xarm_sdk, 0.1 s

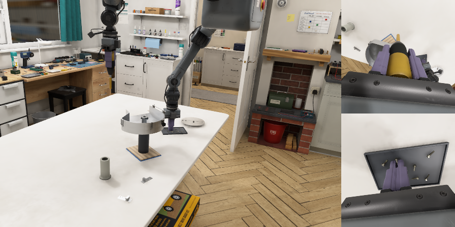R 359 -295 15, 0 0 -100, -76 -65 0, 3. L 548 37 418, 0 0 -100, 27 -96 0, 36. Base. Camera -260 1127 652, 38 -86 -33, -91 -42 6
right.set_servo_cartesian([359.2, -295.3, 15.0, 179.8, -0.1, -49.5])
right.set_gripper_position(24)
left.set_servo_cartesian([548.0, 36.6, 417.6, -179.9, 0.2, 15.5])
left.set_gripper_position(327)
base.move(0.0, 0.0, 0.0)

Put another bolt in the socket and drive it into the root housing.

right.set_servo_cartesian([359.3, -294.2, 12.6, 179.8, -0.1, -49.5])
right.set_gripper_position(50)
left.set_servo_cartesian([548.2, 36.8, 418.5, -180.1, 0.3, 15.5])
left.set_gripper_position(248)
